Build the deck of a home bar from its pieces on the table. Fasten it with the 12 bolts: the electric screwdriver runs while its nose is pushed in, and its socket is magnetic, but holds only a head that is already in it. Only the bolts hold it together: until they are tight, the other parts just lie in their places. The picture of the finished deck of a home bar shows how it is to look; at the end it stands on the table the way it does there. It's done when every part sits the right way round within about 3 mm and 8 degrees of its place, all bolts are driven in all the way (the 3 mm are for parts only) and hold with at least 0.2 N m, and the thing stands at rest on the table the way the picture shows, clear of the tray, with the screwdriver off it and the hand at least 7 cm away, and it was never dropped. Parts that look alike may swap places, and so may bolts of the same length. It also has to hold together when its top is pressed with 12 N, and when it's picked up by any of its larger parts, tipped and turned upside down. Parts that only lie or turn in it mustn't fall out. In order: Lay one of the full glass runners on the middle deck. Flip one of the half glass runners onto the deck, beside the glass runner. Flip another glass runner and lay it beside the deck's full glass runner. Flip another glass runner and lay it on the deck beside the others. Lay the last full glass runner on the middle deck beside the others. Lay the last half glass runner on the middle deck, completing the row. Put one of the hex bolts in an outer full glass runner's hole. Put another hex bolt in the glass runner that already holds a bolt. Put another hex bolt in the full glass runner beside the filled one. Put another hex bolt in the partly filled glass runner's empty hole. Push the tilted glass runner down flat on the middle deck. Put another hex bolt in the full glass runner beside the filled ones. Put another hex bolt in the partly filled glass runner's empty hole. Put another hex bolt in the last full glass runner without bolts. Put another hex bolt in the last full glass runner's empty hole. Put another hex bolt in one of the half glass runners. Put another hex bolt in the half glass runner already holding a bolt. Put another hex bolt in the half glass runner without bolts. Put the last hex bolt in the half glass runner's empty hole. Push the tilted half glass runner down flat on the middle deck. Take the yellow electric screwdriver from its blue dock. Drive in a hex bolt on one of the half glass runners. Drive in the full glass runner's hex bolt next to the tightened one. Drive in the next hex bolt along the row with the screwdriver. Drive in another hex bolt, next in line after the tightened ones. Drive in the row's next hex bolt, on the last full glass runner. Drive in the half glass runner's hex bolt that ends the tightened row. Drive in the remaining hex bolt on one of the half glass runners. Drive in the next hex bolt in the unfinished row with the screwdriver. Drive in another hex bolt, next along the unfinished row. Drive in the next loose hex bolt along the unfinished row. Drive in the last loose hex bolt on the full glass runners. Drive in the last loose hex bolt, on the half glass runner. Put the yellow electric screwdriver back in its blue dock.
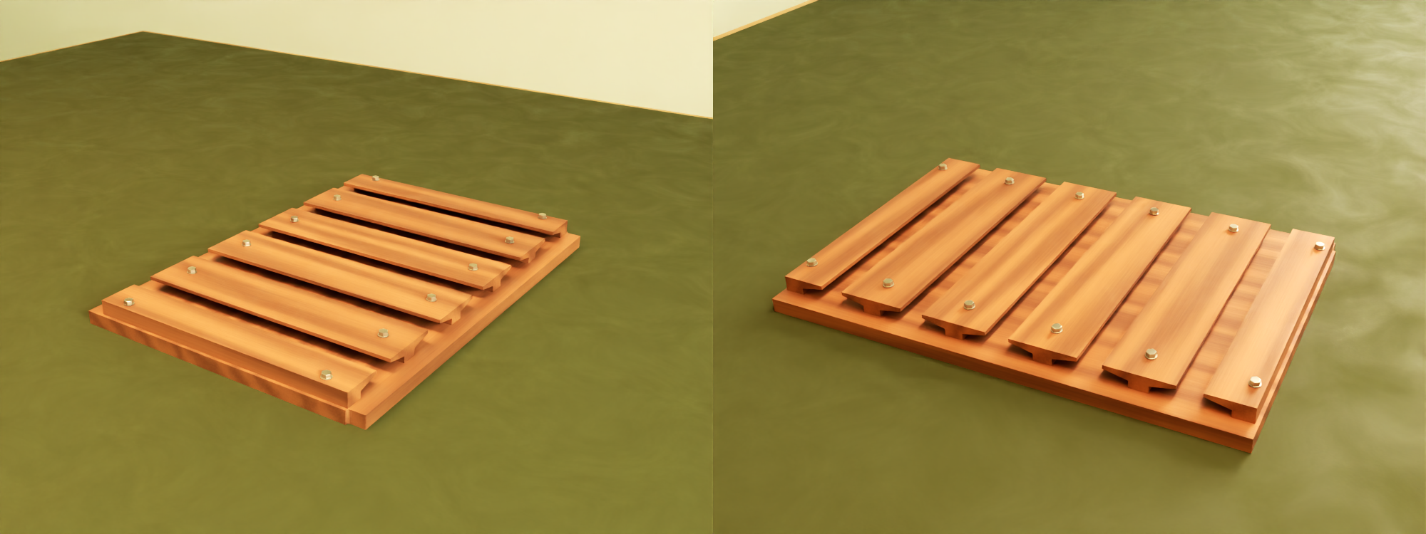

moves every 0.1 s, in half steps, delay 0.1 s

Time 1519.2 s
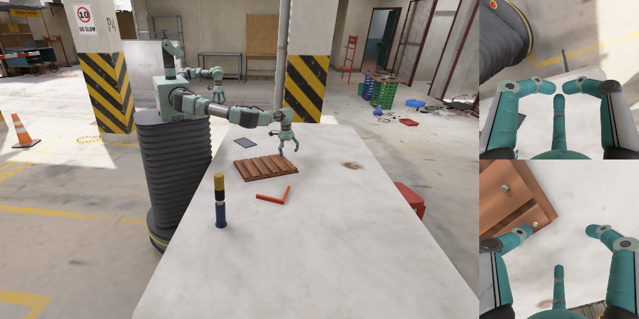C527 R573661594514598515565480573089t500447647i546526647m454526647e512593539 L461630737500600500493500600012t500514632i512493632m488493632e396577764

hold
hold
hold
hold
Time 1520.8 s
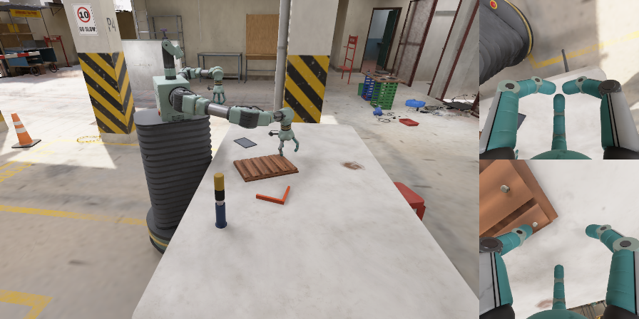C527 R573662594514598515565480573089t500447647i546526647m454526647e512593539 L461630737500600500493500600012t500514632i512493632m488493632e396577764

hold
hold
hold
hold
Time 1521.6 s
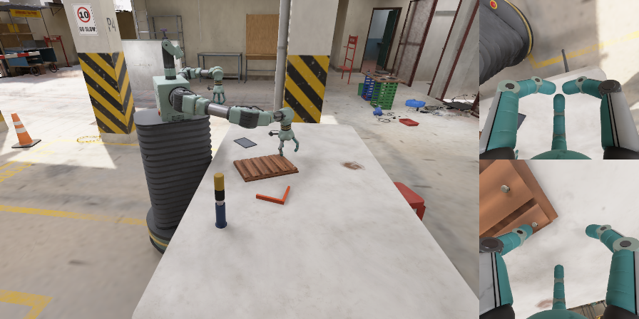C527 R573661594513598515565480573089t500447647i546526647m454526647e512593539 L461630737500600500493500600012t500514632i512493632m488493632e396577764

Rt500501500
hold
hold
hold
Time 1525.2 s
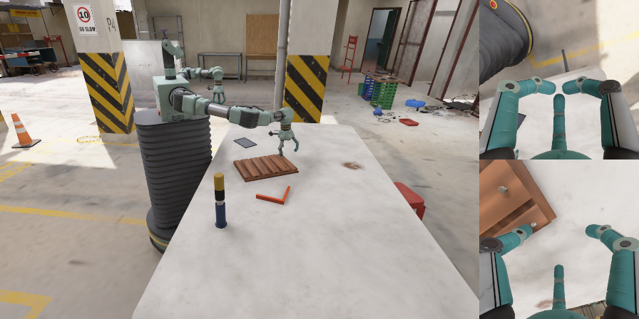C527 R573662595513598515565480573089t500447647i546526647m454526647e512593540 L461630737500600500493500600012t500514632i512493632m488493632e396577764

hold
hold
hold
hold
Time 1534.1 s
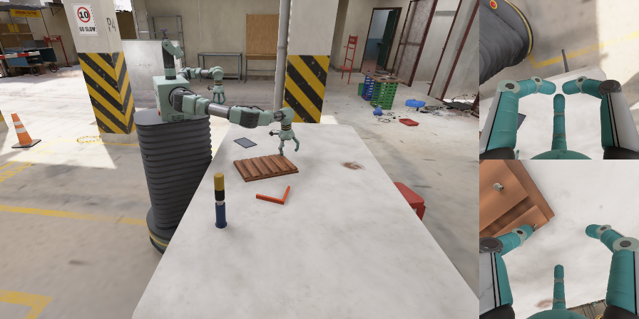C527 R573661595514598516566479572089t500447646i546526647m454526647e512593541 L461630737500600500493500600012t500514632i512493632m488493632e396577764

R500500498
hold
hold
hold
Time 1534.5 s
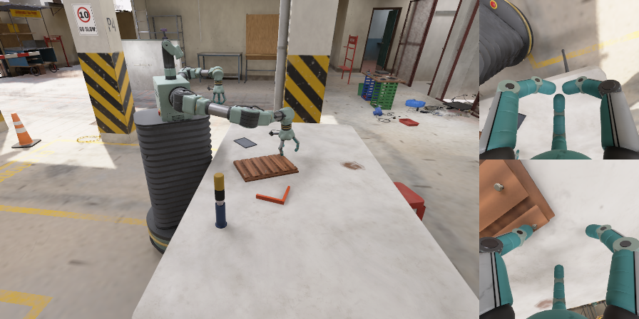C527 R573662595513598515566480572089t500448646i546526647m454526647e512593541 L461630737500600500493500600012t500514632i512493632m488493632e396577764

Rt500499501
hold
Rt500498500
Rt500498500
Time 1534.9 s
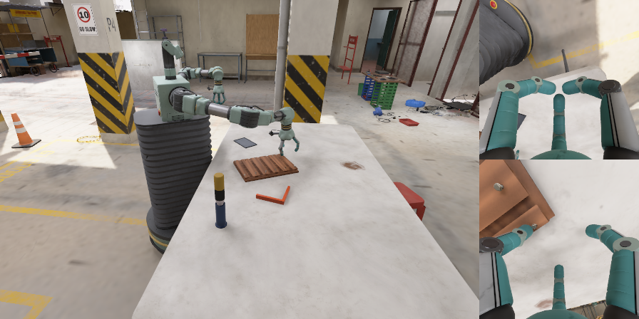C527 R573661595513598515566480572089t500448647i546526647m454526647e512593541 L461630737500600500493500600012t500514632i512493632m488493632e396577764

hold
hold
hold
hold
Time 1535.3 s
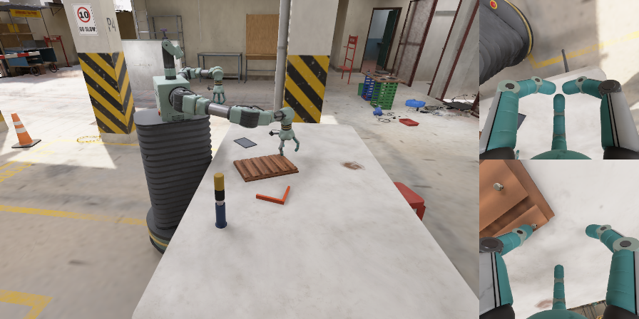C527 R574661595513598515566480572089t500447647i546526647m454526647e512593541 L461630737500600500493500600012t500514632i512493632m488493632e396577764

hold
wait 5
Rt500498500
hold
hold
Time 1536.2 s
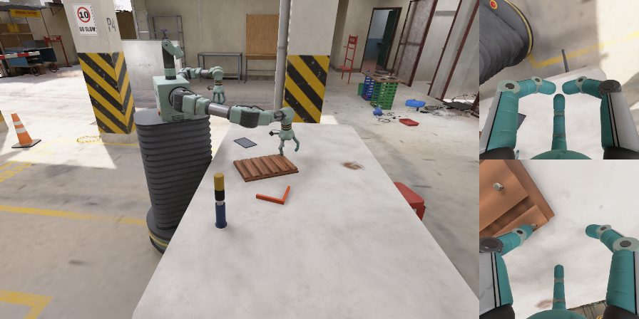C527 R574661595513598515566480572089t500447647i546526647m454526647e512593541 L461630737500600500493500600012t500514632i512493632m488493632e396577764

hold
hold
Rt500499500
hold
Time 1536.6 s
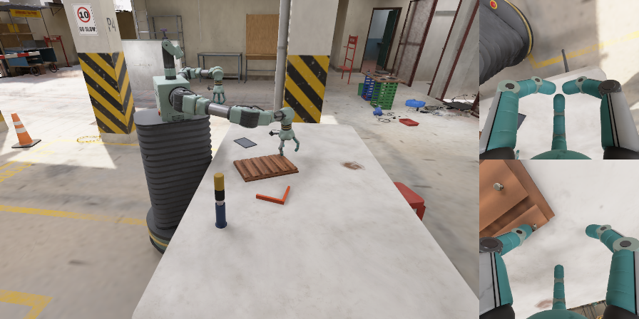C527 R574661595513598515566480572090t500446647i546526647m454526647e512593541 L461630737500600500493500600012t500514632i512493632m488493632e396577764

hold
hold
hold
hold
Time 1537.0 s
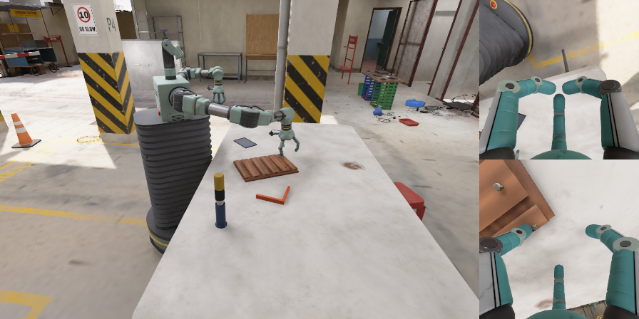C527 R573662595513598515566480572090t500446647i546526647m454526647e512593541 L461630737500600500493500600012t500514632i512493632m488493632e396577764

Rt500499500
Rt500500501
Rt500500501
Rt500500501
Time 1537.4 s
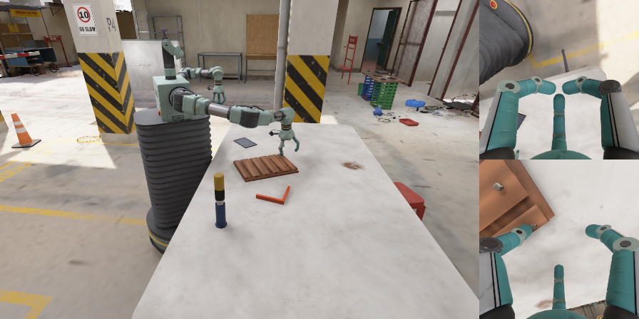C527 R573661595513598515566480572090t500447647i546526647m454526647e512593541 L461630737500600500493500600012t500514632i512493632m488493632e396577764

Rt500500499
hold
hold
R498500498t500499500
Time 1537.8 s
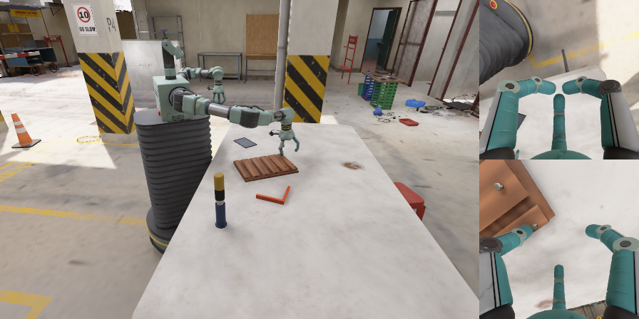C527 R574662595513598515566480572089t500448646i546526647m454526647e512593541 L461630737500600500493500600012t500514632i512493632m488493632e396577764

hold
hold
hold
Rt500498501
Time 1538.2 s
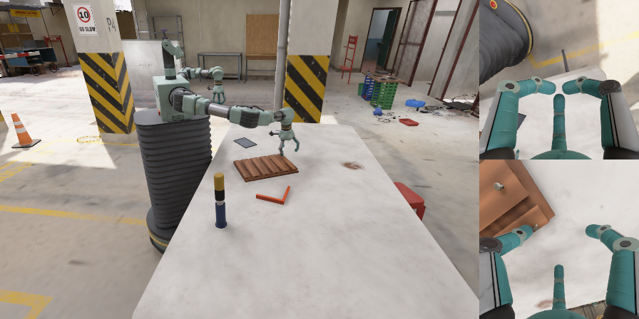C527 R574662595514598515566480572089t500448646i546526647m454526647e512593541 L461630737500600500493500600012t500514632i512493632m488493632e396577764

hold
hold
hold
hold
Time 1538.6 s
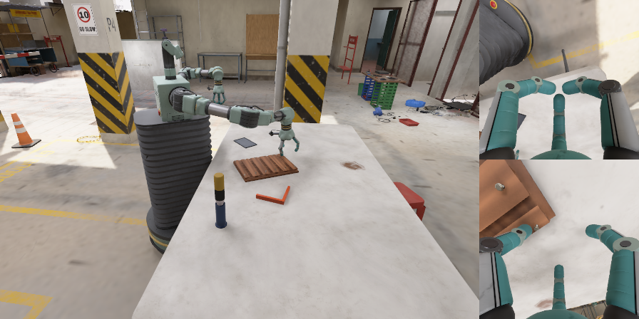C527 R573661595513598515566480572090t500446647i546526647m454526647e512593541 L461630737500600500493500600012t500514632i512493632m488493632e396577764

hold
R500502500t500501500
hold
R502502500
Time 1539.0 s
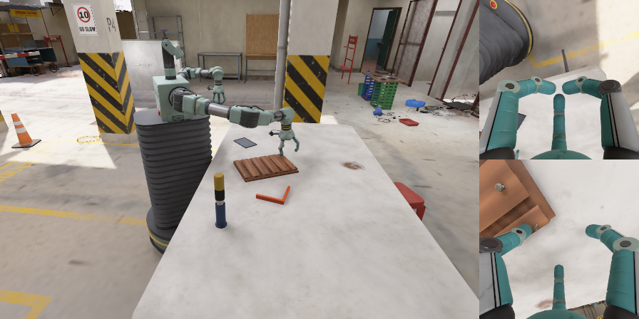C527 R573662595513598515566480572090t500446647i546526647m454526647e512593541 L461630737500600500493500600012t500514632i512493632m488493632e396577764

hold
hold
hold
hold
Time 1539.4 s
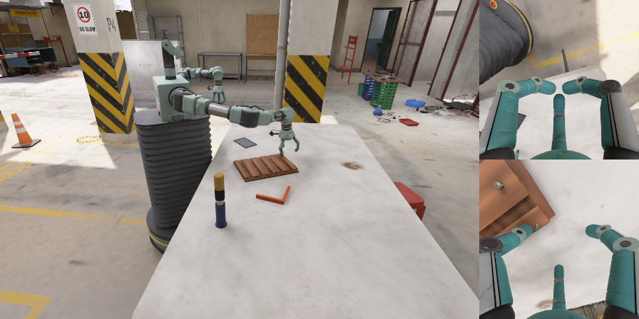C527 R574662595513598515566480572090t500447647i546526647m454526647e512593541 L461630737500600500493500600012t500514632i512493632m488493632e396577764

hold
Rt500501500
hold
hold
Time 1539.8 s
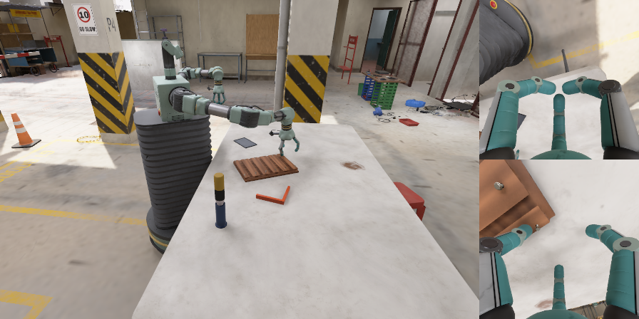C527 R574662595513598515566480572089t500447647i546526647m454526647e512593541 L461630737500600500493500600012t500514632i512493632m488493632e396577764

hold
hold
hold
hold
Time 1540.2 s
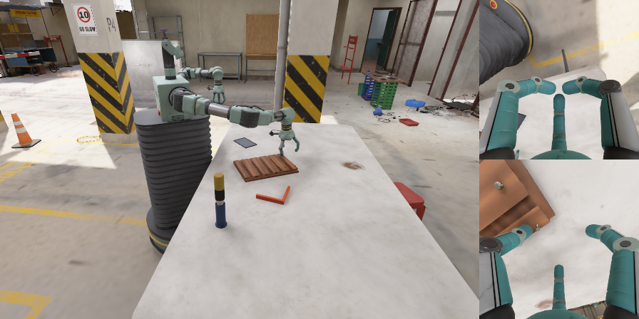C527 R574662595513598515566480572089t500447646i546526647m454526647e512593541 L461630737500600500493500600012t500514632i512493632m488493632e396577764

hold
hold
hold
hold
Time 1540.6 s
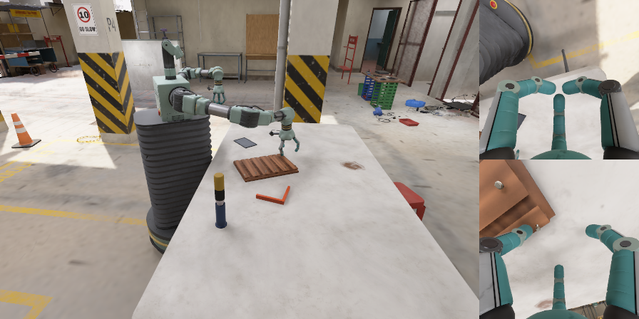C527 R574662595513598515566480572089t500447646i546526647m454526647e512593541 L461630737500600500493500600012t500514632i512493632m488493632e396577764

hold
hold
Rt500500501
hold
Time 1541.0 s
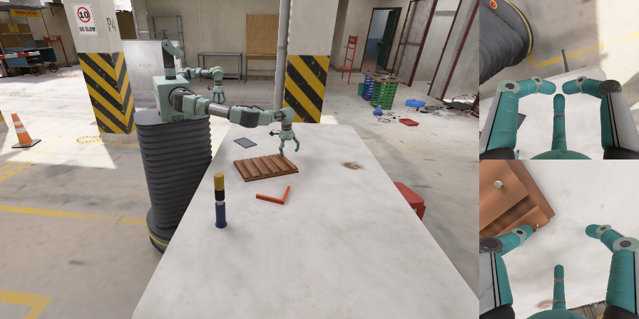C527 R574662595513598515566480572089t500447646i546526647m454526647e512593541 L461630737500600500493500600012t500514632i512493632m488493632e396577764

hold
Rt500499500
hold
hold
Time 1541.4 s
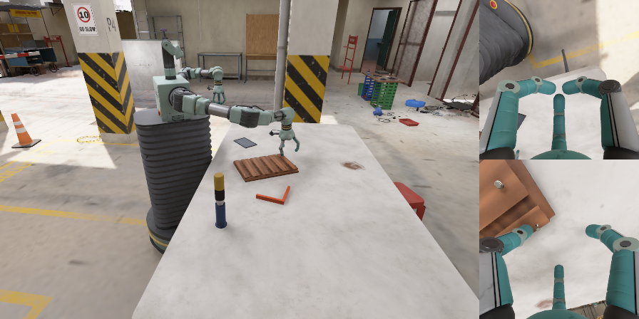C527 R574662595513598515566480572089t500447647i546526647m454526647e512593541 L461630737500600500493500600012t500514632i512493632m488493632e396577764

R498502500
hold
hold
hold
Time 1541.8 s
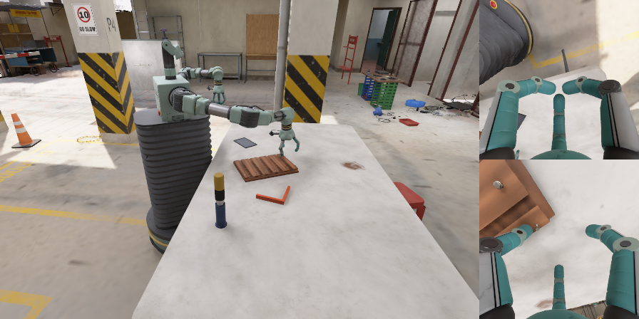C527 R574662595513598515566480572089t500447647i546526647m454526647e512593541 L461630737500600500493500600012t500514632i512493632m488493632e396577764

hold
hold
hold
hold
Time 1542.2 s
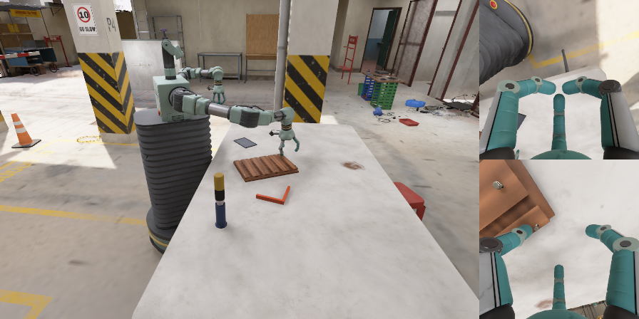C527 R574662595513598515566480572089t500447647i546526647m454526647e512593541 L461630737500600500493500600012t500514632i512493632m488493632e396577764

hold
hold
hold
hold
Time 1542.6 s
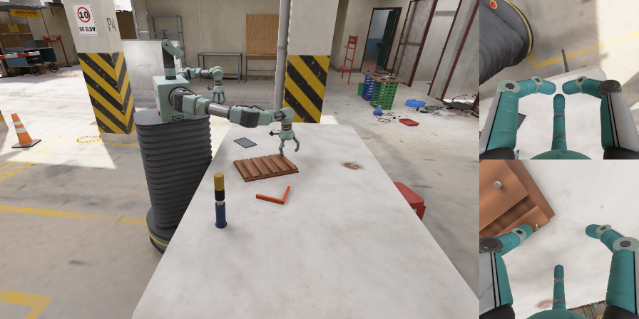C527 R574662595513598515566480572089t500447647i546526647m454526647e512593541 L461630737500600500493500600012t500514632i512493632m488493632e396577764

hold
hold
hold
hold
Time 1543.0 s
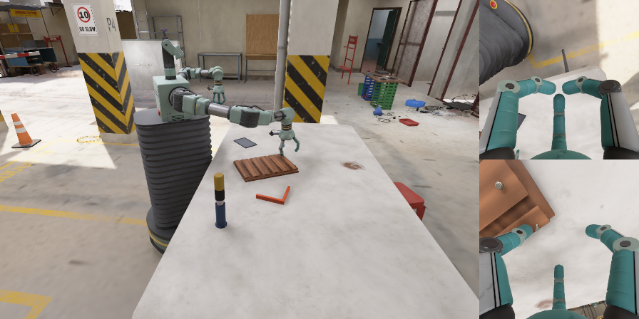C527 R574662595513598515566480572089t500447647i546526647m454526647e512593541 L461630737500600500493500600012t500514632i512493632m488493632e396577764

hold
hold
hold
hold
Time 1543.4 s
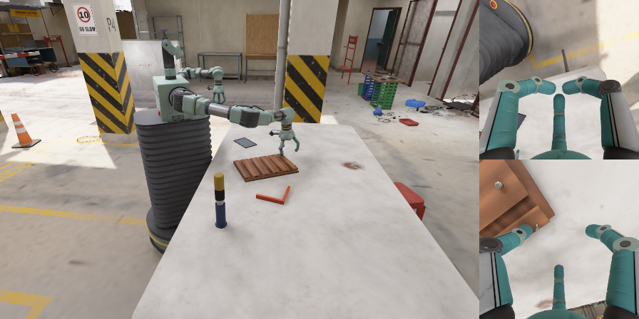C527 R574662595513598515566480572089t500447647i546526647m454526647e512593541 L461630737500600500493500600012t500514632i512493632m488493632e396577764

hold
hold
hold
hold
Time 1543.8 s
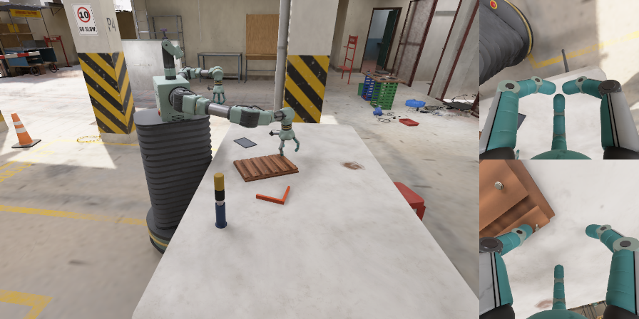C527 R574662595513598515566480572090t500447647i546526647m454526647e512593541 L461630737500600500493500600012t500514632i512493632m488493632e396577764

hold
hold
R498500500t500501500
R498498498
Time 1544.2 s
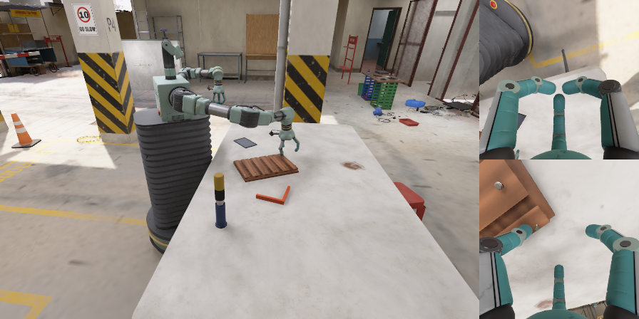C527 R574662595513598515566480572090t500447647i546526647m454526647e512593541 L461630737500600500493500600012t500514632i512493632m488493632e396577764

hold
R498496498
R500494498
R500492500
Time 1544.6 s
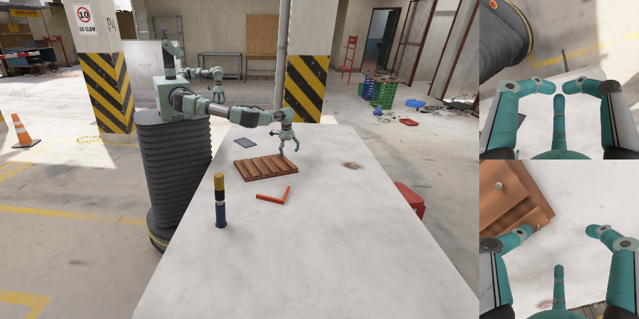C527 R574662595513598515566480572089t500447646i546526647m454526647e512593541 L461630737500600500493500600012t500514632i512493632m488493632e396577764

R500490500
R498488500
R498484498
R498480498
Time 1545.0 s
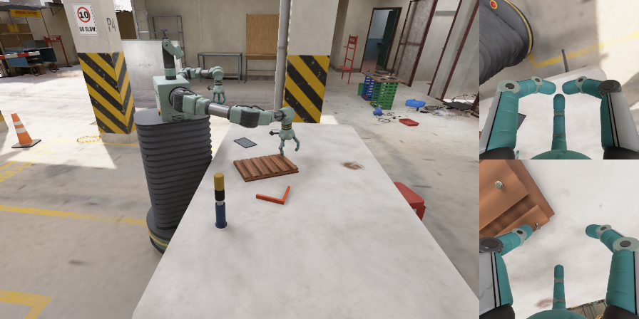C527 R574661595514598515566479572089t500447647i546526647m454526647e512592541 L461630737500600500493500600012t500514632i512493632m488493632e396577764

R498474496
R498470494
R500470488
R507474470
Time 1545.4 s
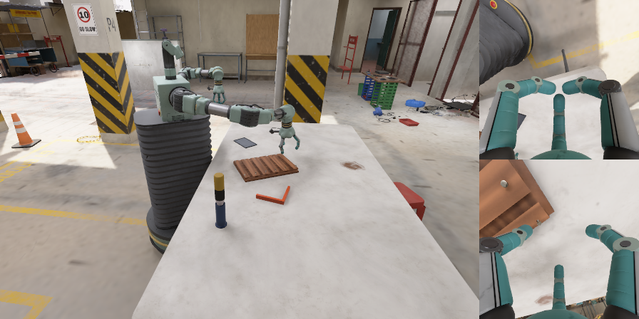C527 R574657595514598515566479572089t500447647i546526647m454526647e512591540 L461630737500600500493500600012t500514632i512493632m488493632e396577764

R514480448
R521488427
R525492413
R528496403
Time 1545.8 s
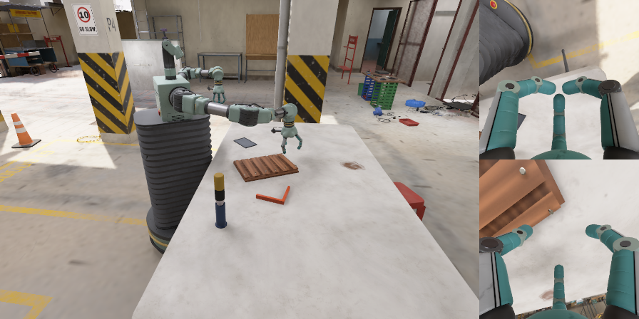C527 R576655587514598516566479572089t500447647i546526647m454526647e511589537 L461630737500600500493500600012t500514632i512493632m488493632e396577764

R532498401
R532500401
R532498401
R530498403
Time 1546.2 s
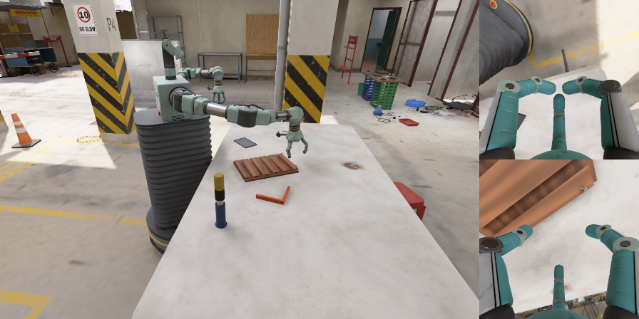C527 R581655573514598516566479572089t500447647i546526647m454526647e510589534 L461630737500600500493500600012t500514632i512493632m488493632e396577764

R528496405
R523496417
R519496431
R512496456
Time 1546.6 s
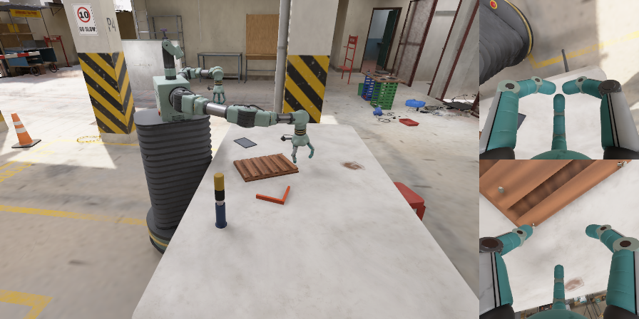C527 R586655559513598516566479572089t500447647i546526647m454526647e509589533 L461630737500600500493500600012t500514632i512493632m488493632e396577764

R505496476
hold
hold
hold
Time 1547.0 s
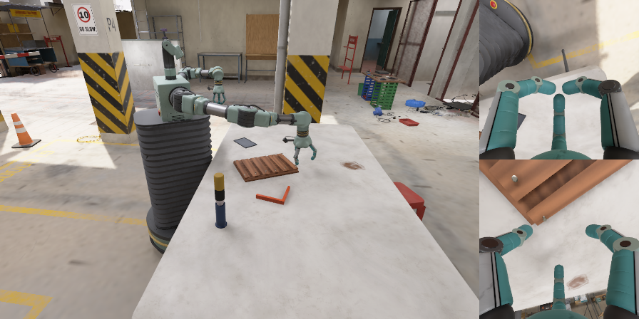C527 R587655555514598516566479572089t500447647i546526647m454526647e510589534 L461630737500600500493500600012t500514632i512493632m488493632e396577764

hold
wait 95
R496496500500498500500t500499500
R494492502500492500500
R492488502500480500500t500498500i502501500m498501500
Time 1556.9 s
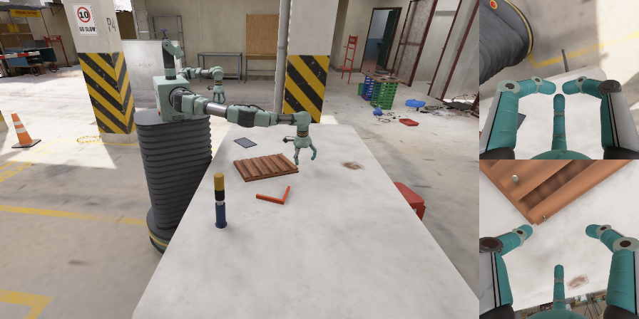C527 R587655554514598516566479572089t500447647i546526647m454526647e510589534 L461630737500600500493500600012t500514632i512493632m488493632e396577764

R488486500500462500500
R482486497500442500500t500496500i504502500m497502500
R478488497500420500500t500497500i503502500
R474492497502402500500t500495500i504503500m496503500
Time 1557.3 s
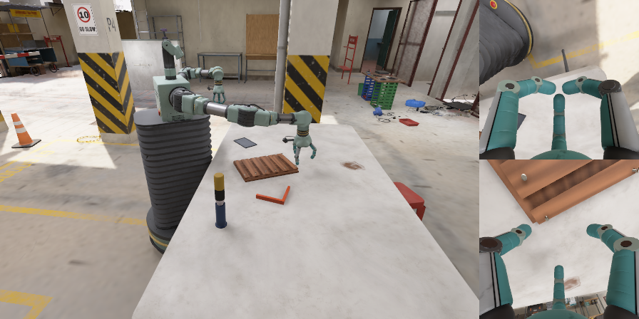C527 R585653554510598518550479584095t500444647i548528647m452528647e510588534 L461630737500600500493500600012t500514632i512493632m488493632e396577764

R472494499502392500500t500497500i503502500m497502500
R468496499502386500500t500496500i504502500m496502500
R466494499500384498500
R462494497500382498500t500497500i503502500m497502500
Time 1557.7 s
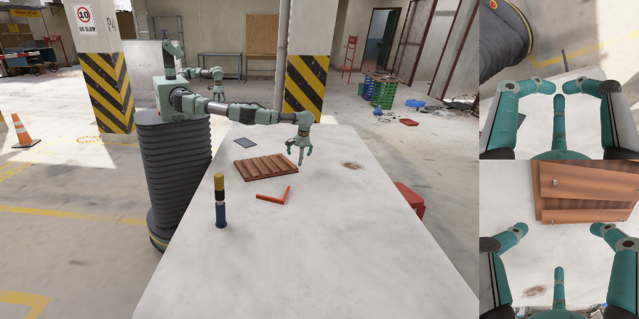C527 R582653554500598522506478597103t500440647i552530647m449530647e512587538 L461630737500600500493500600012t500514632i512493632m488493632e396577764

R462496497500382500500
R462498497500382500500i501501500
R466498499500382500500
R468498499500382500500
